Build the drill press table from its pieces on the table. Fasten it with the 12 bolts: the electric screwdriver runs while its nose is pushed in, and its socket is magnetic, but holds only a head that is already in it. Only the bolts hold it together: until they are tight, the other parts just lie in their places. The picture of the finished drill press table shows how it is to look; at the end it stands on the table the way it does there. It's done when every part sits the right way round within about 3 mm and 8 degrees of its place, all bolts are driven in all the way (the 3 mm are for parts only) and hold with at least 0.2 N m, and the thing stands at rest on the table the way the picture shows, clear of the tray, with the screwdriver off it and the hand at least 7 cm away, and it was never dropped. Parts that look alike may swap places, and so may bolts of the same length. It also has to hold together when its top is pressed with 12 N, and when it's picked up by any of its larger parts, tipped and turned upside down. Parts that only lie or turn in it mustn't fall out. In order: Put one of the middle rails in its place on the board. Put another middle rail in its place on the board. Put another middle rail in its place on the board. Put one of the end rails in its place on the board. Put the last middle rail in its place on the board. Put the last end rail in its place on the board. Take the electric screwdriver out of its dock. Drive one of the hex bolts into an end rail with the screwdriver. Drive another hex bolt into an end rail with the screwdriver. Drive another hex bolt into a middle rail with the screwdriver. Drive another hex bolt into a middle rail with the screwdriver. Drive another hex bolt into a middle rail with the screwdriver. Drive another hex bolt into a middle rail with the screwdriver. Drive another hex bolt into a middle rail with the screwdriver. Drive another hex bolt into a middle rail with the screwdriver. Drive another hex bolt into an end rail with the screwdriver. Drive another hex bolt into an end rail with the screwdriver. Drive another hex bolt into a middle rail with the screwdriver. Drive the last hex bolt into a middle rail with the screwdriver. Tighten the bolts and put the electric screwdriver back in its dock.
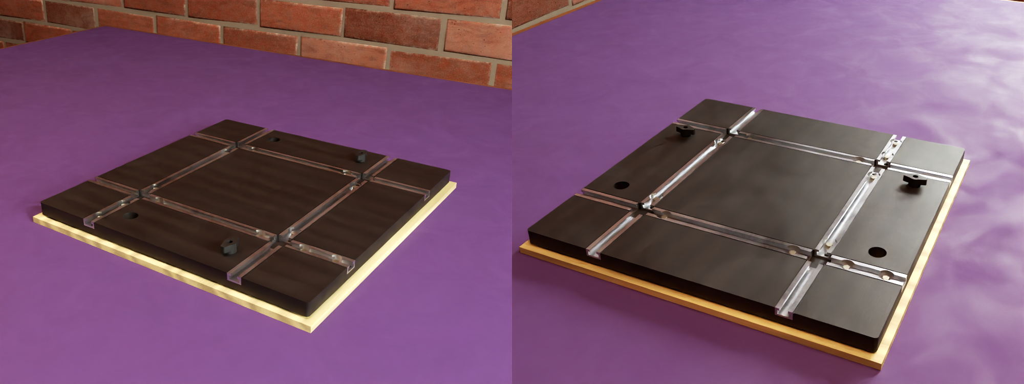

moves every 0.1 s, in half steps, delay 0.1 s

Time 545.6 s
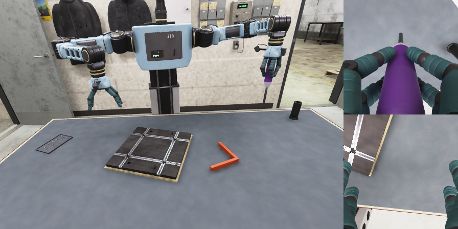C527 R416580440501600500401501487112t519434631i519565631m481566631r481434631e360523492 L612563465500600499576500565011t519514629i519487629m481488630r481512629e610516541

Li502518491m502515493r502484492 B490432479
Li502518491m502515493r502484492 B490434479
Li502518491m502515493r502484492 B490436480
Li502518491m502515493r502484492 B490440481
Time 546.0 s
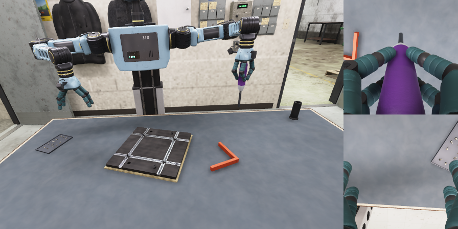C527 R379580446501600500400501493112t519434631i519565631m481566631r481434631e328523501 L577563458501600499580500560011t519514629i519487629m481488630r481512629e580516534

Li502518491m502515493r502484492 B491444482
Li502518491m502515493r502484492 B493450484
Li502518491m502515493r502484492 B494456486
Li502518491m502515493r502484492 B494463488
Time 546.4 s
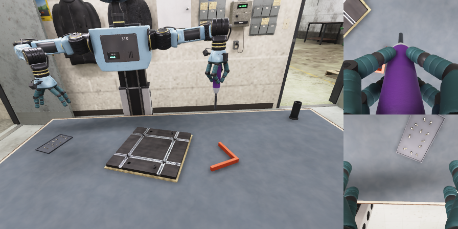C527 R349580453501600499400501499112t519434631i519565631m481566631r481434631e301523511 L547563454501600499583500556011t519514629i519487629m481488630r481512629e555516530

Li502518491m502515493r502484492 B495470490
Li502518491m502515493r502484492 B497478493
Li502518491m502515493r502484492 B499486496
Li502518491m502515493r502484492 B499493498
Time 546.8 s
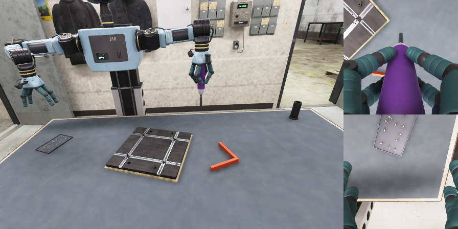C527 R333580458501600500400501502112t519434631i519565631m481566631r481434631e286523517 L531562453501600499585500553011t519514629i519487629m481488630r481512629e541516528

Li502518491m502515493r502484492
L504498503i502518491m502515493r502484492
Li502518491m502515493r502484492
Li502518491m502515493r502484492
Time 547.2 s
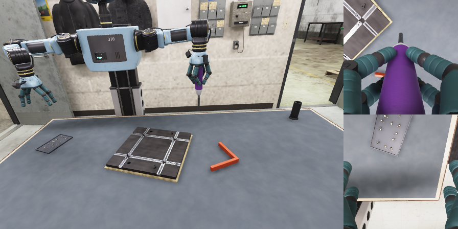C527 R332580458501600500400501502112t519434631i519565631m481566631r481434631e285523518 L529563452500600499585500553011t519514629i519487629m481488630r481512629e539516528

Li502518491m502515493r502484492
Li502518491m502515493r502484492
Li502518491m502515493r502484492
Li502518491m502515493r502484492
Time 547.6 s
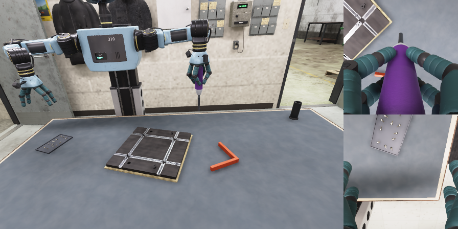C527 R331580458501600500400501502112t519434631i519565631m481566631r481434631e285523518 L529563452500600499585500553011t519514629i519487629m481488630r481512629e539516528

Li502518491m502515493r502484492
Li502518491m502515493r502484492
Li502518491m502515493r502484492
Li502518491m502515493r502484492
Li502518491m502515493r502484492
Li502518491m502515493r502484492
Li502518491m502515493r502484492
Li502518491m502515493r502484492
Li502518491m502515493r502484492
Li502518491m502515493r502484492
Li502518491m502515493r502484492
Li502518491m502515493r502484492
Li502518491m503515494r502484492
Li502518491m503515494r502484492
Li502518491m503515493r502484492
Li502518491m503515493r502484492
Li502518491m503515493r502484492
Li502518491m503515493r503484492
Li502518491m503515493r503484492
Li503518491m503515493r503484492
Li503518491m503515493r503484492
Li503518491m503515493r503484492
Rt500502500i500497500m500497500r500502500 Li503518491m503515493r503484492
R499502504500504500500t500512500i500488500m500488500r500512500 L493496503i503518491m503515493r503484492
R499506504500510500500t500512500i500488500m500488500r500512500 L485496501i503518491m503515493r503484492
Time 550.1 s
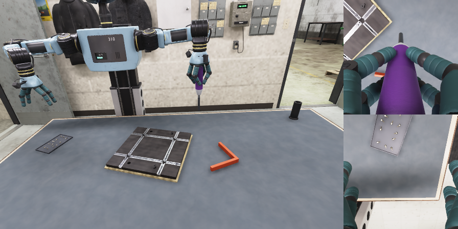C527 R332580458501600500400501502112t519434631i519565631m481565631r481435631e285523518 L529563452500600499585500553011t519514629i519487629m481488630r481512629e539516528

R501512504500522500500t500511500i500489500m500488500r500511500 L469496500i503518491m503515493r503484492
R501518506500534500500t500511500i500489500m500489500r500511500 L455496499i503518491m503515493r503484492
R502524509500546500500t500512496i500489496m500489497r500511498 L438498495i503518491m503515493r503484492
R504530511500556500500t500511491i500489491m500489491r500511493 L424500494i503518491m503515493r503484492
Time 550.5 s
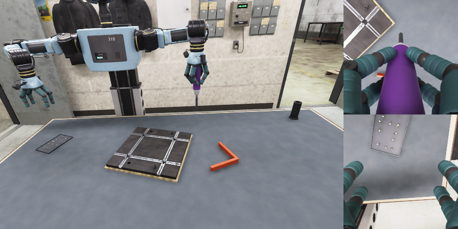C527 R332582458501600500401501513085t519449631i519551631m481551631r481448631e285524517 L525563452500600499585500553011t519514629i519487629m481488630r481512629e539516527

R504536511500564500500t500517483i500485485m500486485r500513486 L414498492i503518491m503515493r503484492
R506538511500570500500t500515485i500484484m500484484r500516483 L410496491i503518491m503515493r503484492
R504540511502572500500t500511488i500487487m500487487r500513486 L408496491i503518491m503515493r503484492
R503540513502572500500t500508493i500491491m500490491r500510490 L406500490i503518491m503515493r503484492
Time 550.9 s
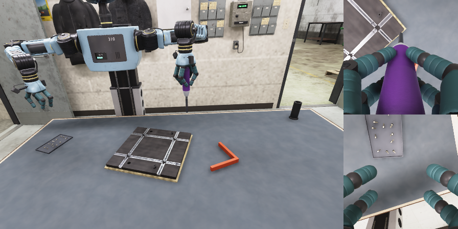C527 R333587460500600500411500546048t519469616i519533619m481534619r481465620e285525518 L512563450501600499585500553011t519513629i519487629m481488630r481512629e539518521

R503538513500572502500t500508497i500492495m500492495r500508494 L406502490500500502500i503518491m503515493r503484492
R505538513500570502500t500510498i500492497m500492497r500508496 L408502491i503518491m503515493r503484492
R505538513500570502500t500512499i500491498m500491498r500509498 L410502491i503518491m503515493r503484492
R506538511500572500500t500505499i500489499m500488499r500512499 L409502493t499489495i503518491m503515493r503484492
